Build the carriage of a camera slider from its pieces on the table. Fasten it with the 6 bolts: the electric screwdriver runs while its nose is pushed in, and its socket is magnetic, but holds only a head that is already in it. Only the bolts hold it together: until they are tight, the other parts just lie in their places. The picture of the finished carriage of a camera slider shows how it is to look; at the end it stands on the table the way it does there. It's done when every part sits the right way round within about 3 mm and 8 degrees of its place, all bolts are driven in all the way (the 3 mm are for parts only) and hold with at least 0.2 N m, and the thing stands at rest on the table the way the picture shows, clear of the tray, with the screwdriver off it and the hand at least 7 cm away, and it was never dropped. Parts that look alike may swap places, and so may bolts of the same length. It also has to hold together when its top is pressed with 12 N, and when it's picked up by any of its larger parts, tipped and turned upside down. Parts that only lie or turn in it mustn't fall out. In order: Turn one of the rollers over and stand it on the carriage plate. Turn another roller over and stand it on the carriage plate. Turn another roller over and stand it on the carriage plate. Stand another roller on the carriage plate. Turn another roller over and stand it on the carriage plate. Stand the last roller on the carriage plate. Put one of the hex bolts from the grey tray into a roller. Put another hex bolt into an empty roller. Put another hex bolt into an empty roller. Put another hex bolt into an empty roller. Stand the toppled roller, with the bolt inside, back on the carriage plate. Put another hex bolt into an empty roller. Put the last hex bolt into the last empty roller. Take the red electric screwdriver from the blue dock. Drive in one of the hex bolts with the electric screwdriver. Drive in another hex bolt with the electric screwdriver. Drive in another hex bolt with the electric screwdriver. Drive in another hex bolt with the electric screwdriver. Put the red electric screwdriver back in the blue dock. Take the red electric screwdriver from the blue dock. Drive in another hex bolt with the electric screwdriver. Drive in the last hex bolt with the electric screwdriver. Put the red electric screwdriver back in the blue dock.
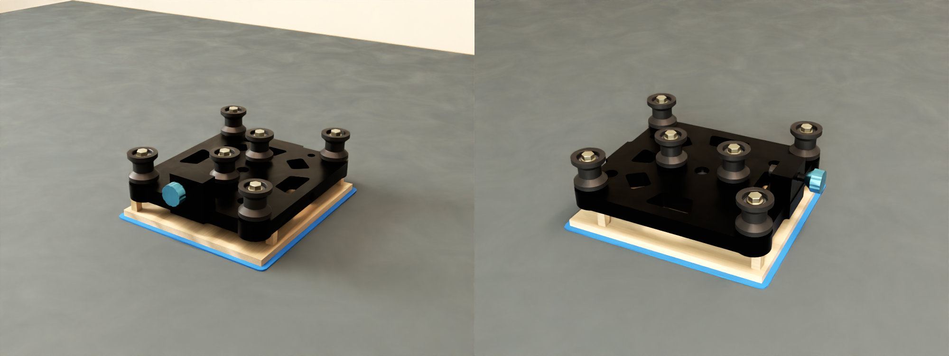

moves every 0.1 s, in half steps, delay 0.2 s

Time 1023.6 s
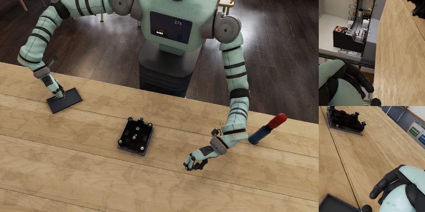C557 R404680378523597510542500409006t515526590i515553592m506536562e397625464 L545665290479582447592535517005t514473590i515447591m505464562e609664375

R459500526493476509500
R475500517497484508500
R488498512500490504500
hold
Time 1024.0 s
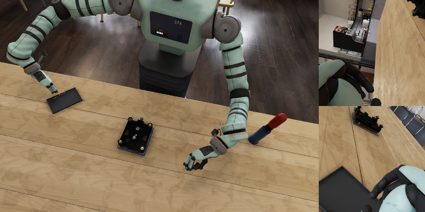C557 R392680385513599509562499422006t515526590i515553592m506536562e397626464 L545665290479582447592535517005t514473590i515447591m505464562e609664375

R501496502
hold
hold
hold
hold
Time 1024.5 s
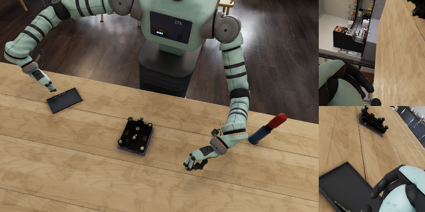C557 R389681387510599509568500426006t515526590i515553592m506536562e397626464 L545665290479582447592534517005t514473590i515447591m505464562e609664375

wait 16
R503504501
R504512500
R506528499500498500500
R509542501
R509542501499498503500
